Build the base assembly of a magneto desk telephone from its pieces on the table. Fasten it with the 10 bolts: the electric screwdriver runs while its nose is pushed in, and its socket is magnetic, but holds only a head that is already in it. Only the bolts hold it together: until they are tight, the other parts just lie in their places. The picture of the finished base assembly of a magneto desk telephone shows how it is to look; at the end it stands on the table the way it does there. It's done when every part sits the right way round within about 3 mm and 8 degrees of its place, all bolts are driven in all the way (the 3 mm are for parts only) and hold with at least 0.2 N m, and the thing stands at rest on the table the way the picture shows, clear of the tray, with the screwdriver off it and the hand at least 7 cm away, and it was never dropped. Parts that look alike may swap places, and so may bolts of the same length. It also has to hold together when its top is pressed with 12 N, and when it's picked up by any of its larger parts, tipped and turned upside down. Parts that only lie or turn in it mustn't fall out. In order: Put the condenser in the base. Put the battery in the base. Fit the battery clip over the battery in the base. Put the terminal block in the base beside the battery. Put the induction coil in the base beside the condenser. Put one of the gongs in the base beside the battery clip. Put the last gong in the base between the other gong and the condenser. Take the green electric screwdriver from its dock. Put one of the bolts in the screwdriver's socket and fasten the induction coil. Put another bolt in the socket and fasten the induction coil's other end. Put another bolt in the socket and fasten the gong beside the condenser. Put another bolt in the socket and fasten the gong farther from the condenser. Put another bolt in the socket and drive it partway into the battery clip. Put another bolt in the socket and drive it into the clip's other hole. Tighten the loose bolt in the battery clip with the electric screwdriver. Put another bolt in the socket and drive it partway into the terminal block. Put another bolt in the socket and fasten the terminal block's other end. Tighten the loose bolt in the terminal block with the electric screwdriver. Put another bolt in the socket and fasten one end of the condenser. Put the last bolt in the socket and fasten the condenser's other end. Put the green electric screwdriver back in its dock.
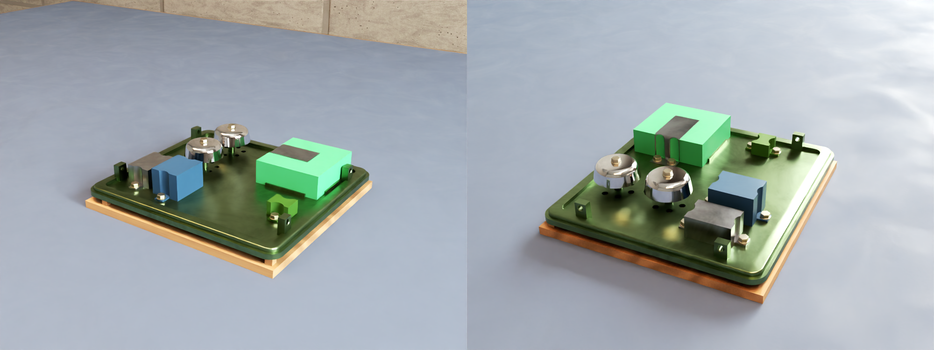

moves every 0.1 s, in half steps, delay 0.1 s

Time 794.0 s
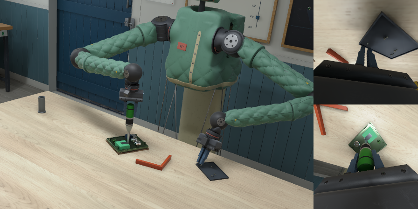C520 R483681686500600501400500499036e406640785 L571721653467591473564501423008e709640689

hold
hold
hold
hold
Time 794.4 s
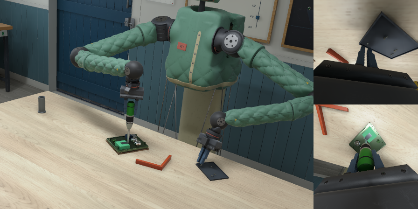C520 R484679686499600500400499499036e406639784 L571721653467590473564501423008e710640689

R501490502
R504480499
R509482494
R510498492
R507512495
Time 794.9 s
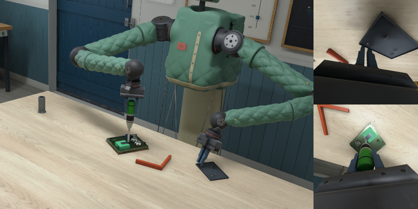C520 R484677686499600500400499499036e407638783 L571721653467590473564501423008e710640689

R502516499
R499512503 L499496503
hold
hold
